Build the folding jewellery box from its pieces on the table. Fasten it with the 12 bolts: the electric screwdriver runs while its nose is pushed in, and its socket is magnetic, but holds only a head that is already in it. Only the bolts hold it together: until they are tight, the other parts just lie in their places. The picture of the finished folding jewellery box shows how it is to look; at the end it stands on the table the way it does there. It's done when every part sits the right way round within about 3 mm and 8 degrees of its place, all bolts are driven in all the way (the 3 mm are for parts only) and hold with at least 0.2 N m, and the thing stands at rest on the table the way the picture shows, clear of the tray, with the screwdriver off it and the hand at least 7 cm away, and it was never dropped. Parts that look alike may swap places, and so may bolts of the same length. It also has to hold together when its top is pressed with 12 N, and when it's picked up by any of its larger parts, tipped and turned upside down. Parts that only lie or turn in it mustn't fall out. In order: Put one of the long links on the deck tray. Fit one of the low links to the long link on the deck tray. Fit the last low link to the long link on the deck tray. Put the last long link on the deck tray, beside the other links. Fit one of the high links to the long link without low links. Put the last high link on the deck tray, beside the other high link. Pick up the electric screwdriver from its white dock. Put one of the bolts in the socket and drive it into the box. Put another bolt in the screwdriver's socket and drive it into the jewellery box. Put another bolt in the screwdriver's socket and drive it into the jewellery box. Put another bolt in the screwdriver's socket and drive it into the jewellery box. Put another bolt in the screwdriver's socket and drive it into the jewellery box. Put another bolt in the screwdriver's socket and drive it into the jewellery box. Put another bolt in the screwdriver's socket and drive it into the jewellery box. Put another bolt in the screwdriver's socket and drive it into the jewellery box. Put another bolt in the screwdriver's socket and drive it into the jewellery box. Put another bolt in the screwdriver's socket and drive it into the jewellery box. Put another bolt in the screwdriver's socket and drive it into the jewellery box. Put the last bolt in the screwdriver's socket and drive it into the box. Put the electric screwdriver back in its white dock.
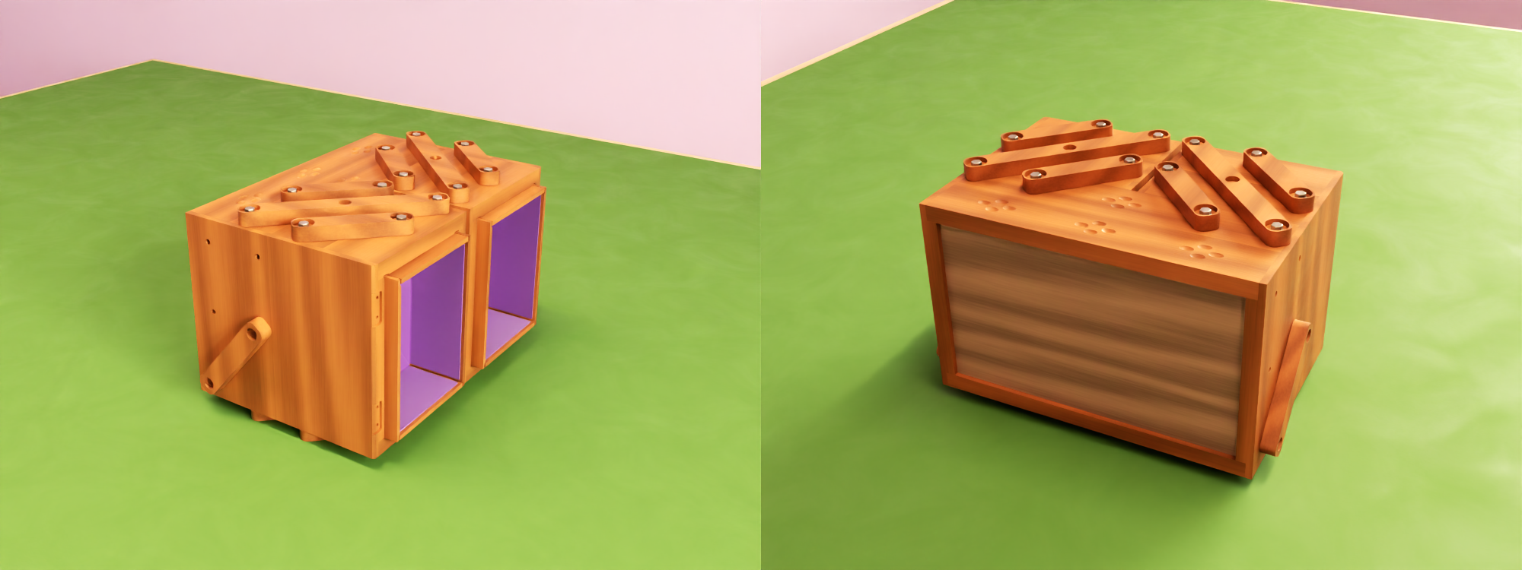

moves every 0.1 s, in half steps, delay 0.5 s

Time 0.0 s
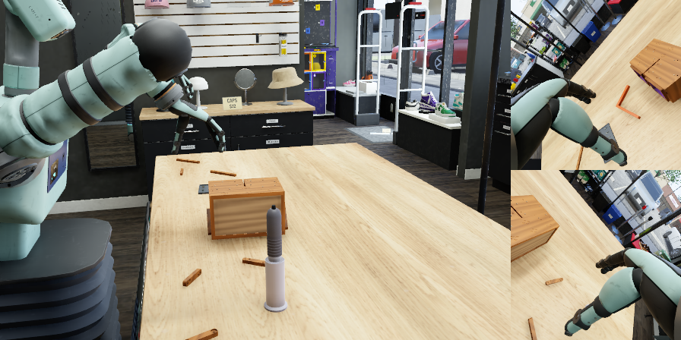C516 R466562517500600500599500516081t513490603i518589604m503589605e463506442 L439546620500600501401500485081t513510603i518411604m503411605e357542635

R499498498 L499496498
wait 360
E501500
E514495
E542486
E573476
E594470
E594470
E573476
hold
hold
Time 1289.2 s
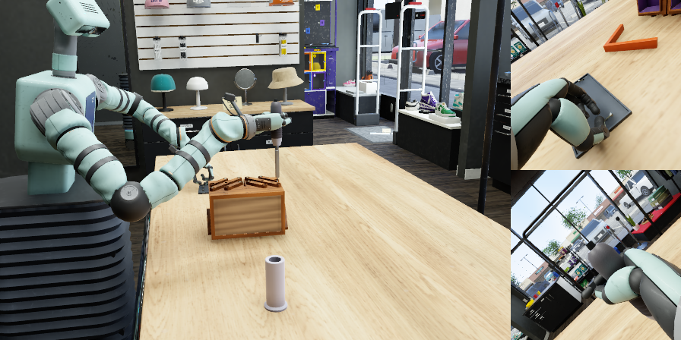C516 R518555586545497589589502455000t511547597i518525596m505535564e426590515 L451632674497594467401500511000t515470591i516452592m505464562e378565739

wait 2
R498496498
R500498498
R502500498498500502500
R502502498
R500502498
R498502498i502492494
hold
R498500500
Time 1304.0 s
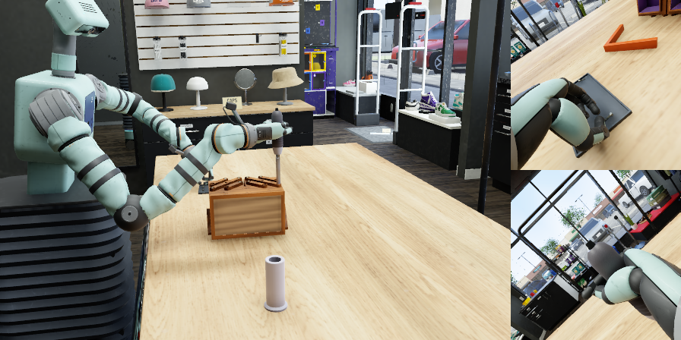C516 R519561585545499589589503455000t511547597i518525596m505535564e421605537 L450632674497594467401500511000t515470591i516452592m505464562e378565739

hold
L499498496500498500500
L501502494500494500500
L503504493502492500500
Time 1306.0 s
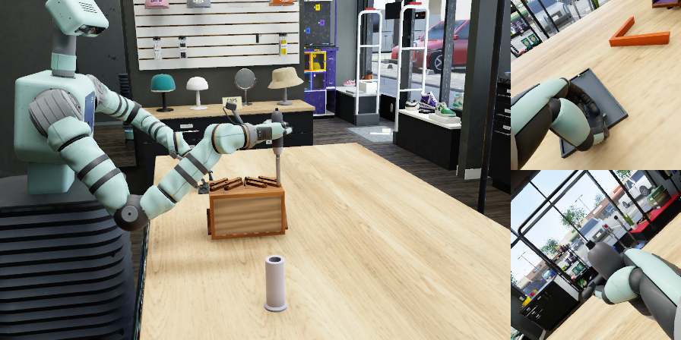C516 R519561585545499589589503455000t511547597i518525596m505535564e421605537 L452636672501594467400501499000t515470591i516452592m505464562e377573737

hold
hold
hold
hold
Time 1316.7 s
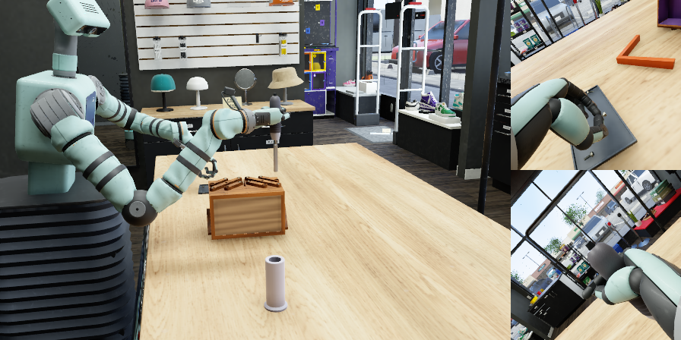C516 R516549588542495591591505459000t511547597i518525596m505535564e426602539 L456623671503592461400502496000t515467590i516456592m505464559e374579735

R448490556518470499500 L508464483469492495500
R446496559518468499500 L508466483469492495500
R446500559518470499500 L508468483469492495500
R446502559518470497500 L508472483469492495500
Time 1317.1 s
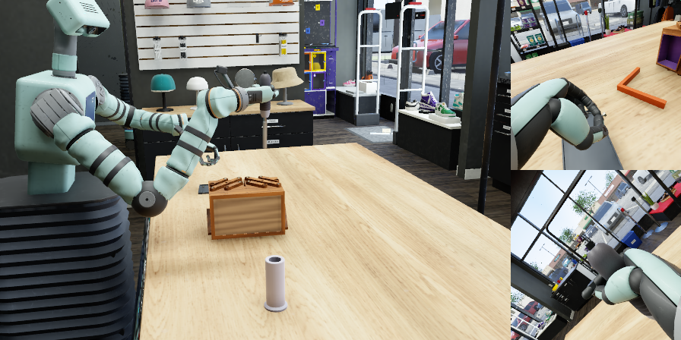C516 R507535599524486596597510477000t511547597i518525596m505535564e431597542 L459610666510578438401504489000t515467590i516456592m505464559e371578736

R446502559519470495500 L510476482469492493500
R447502554519470495500 L508478483469492493500
R451500550519470495500 L508480483469492495500i500502499
R452500544517470493500e498502502 L510482482469492495500
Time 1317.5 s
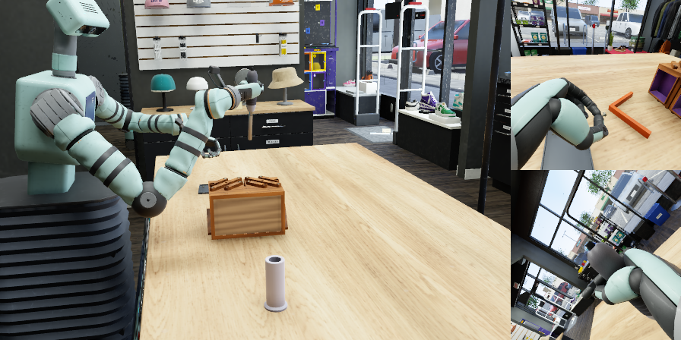C516 R494533613502472596599511501000t511547597i518525596m505535564e429601546 L461602662517561423402505482000t515467590i516456592m505464559e369583734

R455500539515472492500e504498497 L510482482469492493500
R462500532513474492500 L509486480471492494500
R471500524511478492500e502498512 L509490478475494494500
R478500517509484495500t507511494e503496508 L507494481479496495500
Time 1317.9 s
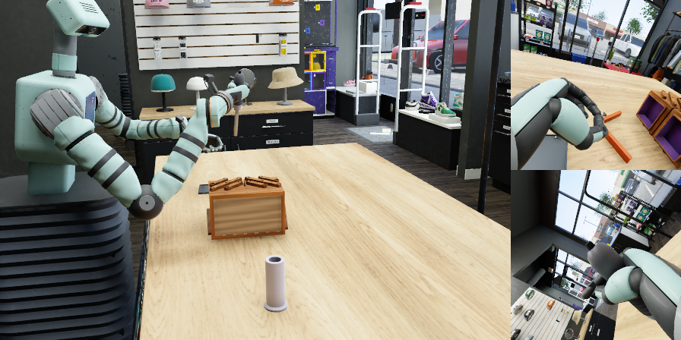C516 R482533625480459589597507525000t511547597i518525596m505535564e425604551 L464597659524540411403504475000t515467590i516457592m505464559e367591729

R485500510505488495500 L506498485486496498500
L503498491494496499500
R496496501
hold
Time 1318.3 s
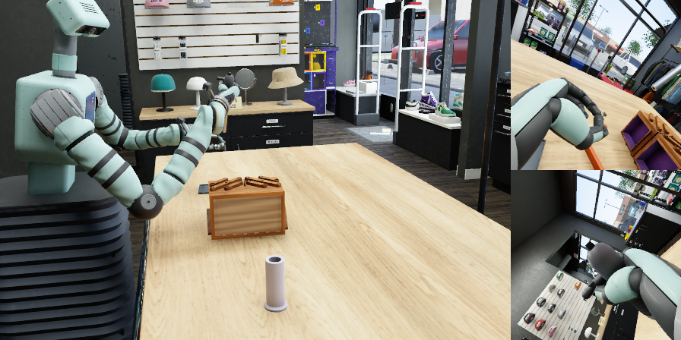C516 R473534633460451578590498544000t511547597i518525596m505535564e426603552 L467593655531518407405502469000t515467590i516457592m505464559e367600721

hold
hold
hold
hold
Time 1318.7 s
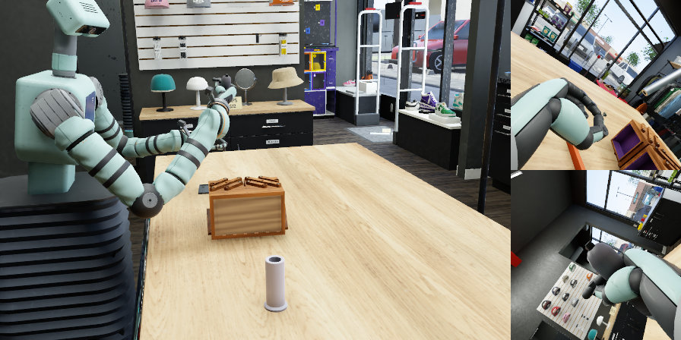C516 R470534635454449573586494550000t511547597i518525596m505535564e426603554 L468593652533509406406500466000t515467590i516457592m505464559e366603717

Rt507510495
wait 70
R495498497502496498500i502492494e502498498
R493502495503492495500
R491510495505486491500e503500504
R489514496506480489500e505498505
R489514496508478487500
R489514494508478487500
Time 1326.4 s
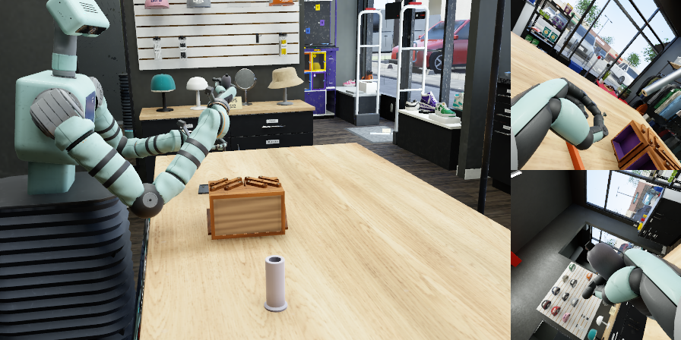C516 R470534635453449573586493551000t511547597i518525596m505535564e426603553 L468593652533509406406500466000t515467590i516457592m505464559e366603717

R489516494508478487500
R487516494508478487500
R487514494508478487500
R489514496508478487500
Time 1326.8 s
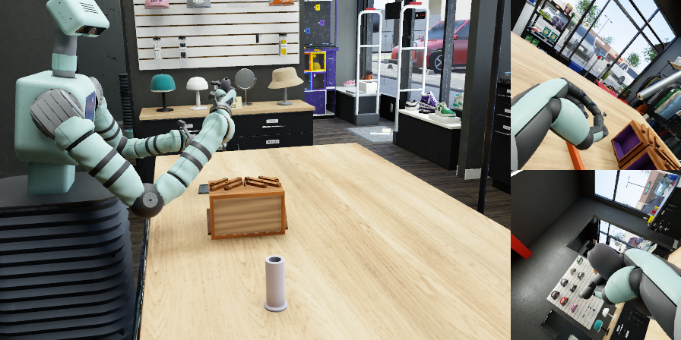C516 R468538634442450564579486560000t511547597i518525596m505535564e426603556 L468593652533509406406500466000t515467590i516457592m505464559e366604717

R490516499506482489500
R490518503505486491500
R491514505
R493512507499498496500
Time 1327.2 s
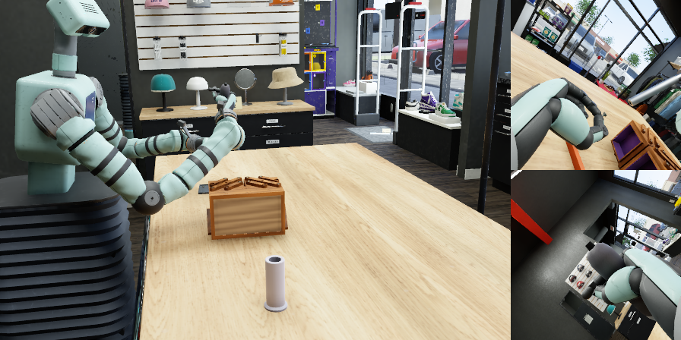C516 R466542633428452550566475571000t511547597i518525596m505535564e427602560 L468593652533509406406500466000t515467590i516457592m505464559e366604717

R495508505
hold
hold
hold
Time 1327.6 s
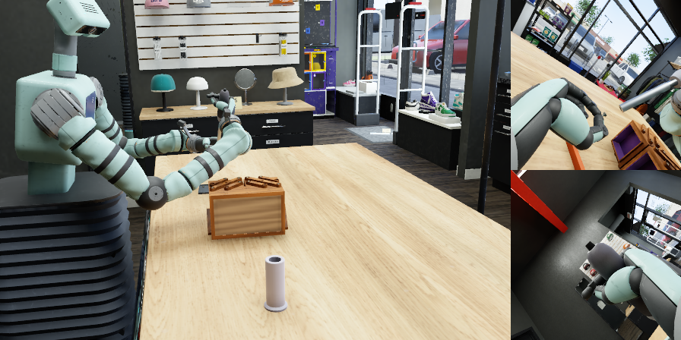C516 R464546633419455539555468577000t511547597i518525596m505535564e428600562 L468593652533509406406500466000t515467590i516457592m505464559e366604717

hold
hold
hold
hold
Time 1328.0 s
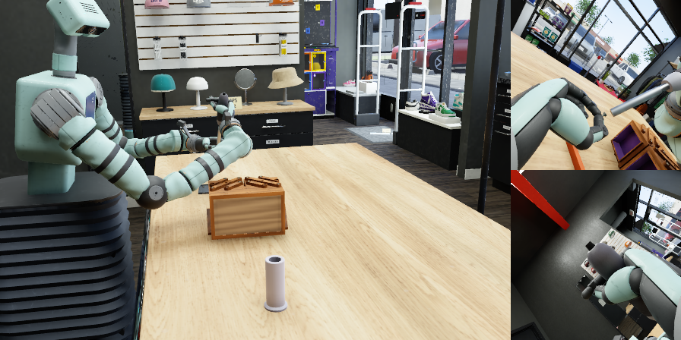C516 R463549634419457538554467577000t511547597i518525596m505535564e428601563 L468593652533509406406500466000t515467590i516457592m505464559e366604717

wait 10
Lt501499500
hold
hold
hold
hold
hold
hold
hold
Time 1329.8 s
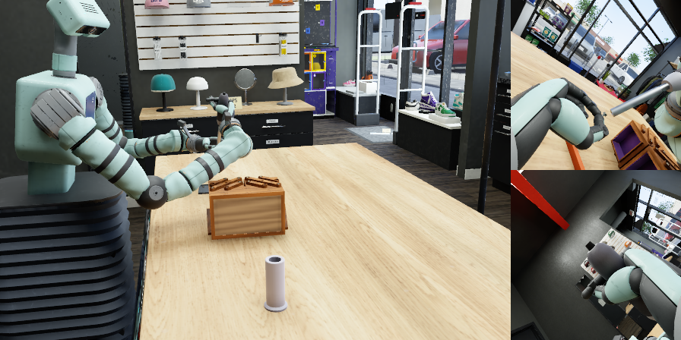C516 R463549634419457538554467577000t511547597i518525596m505535564e428601563 L468593652533509406406500466000t515467591i516457592m505464559e366604717

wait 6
Lt499499499
hold
hold
hold
Rt507511494
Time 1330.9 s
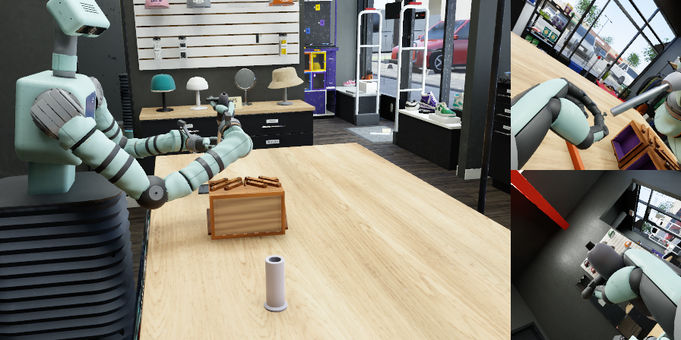C516 R463549634419457538554467577000t511547597i518525596m505535564e428601563 L468593652533509406406500466000t515467591i516457592m505464559e366604717

hold
hold
hold
hold
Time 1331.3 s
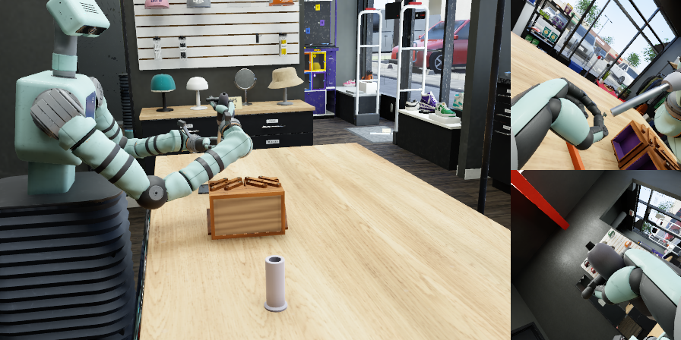C516 R463549634419457538554467577000t511547597i518525596m505535564e428601563 L468593652533509406406500466000t515467590i516457592m505464559e366604717

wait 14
Lt501498500
hold
R496496503
R496498503 Lt500499499
R496500501
R496502501
hold
